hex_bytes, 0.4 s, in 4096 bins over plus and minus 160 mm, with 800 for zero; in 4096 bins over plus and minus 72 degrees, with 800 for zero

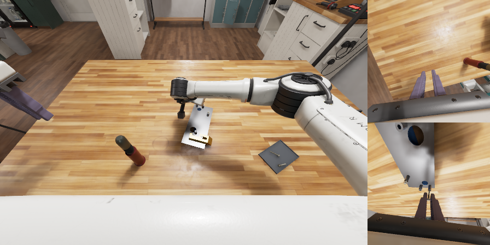R 70 464 465, 32 76 57, -88 2 47, 11. L -442 300 238, 0 100 0, 99 0 -14, 20. Base. Head 0 55. Camera 532, 0 82 57, 100 0 0

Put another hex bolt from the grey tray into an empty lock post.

81F7FA821800800800F25800800800800800800D76800800800800800
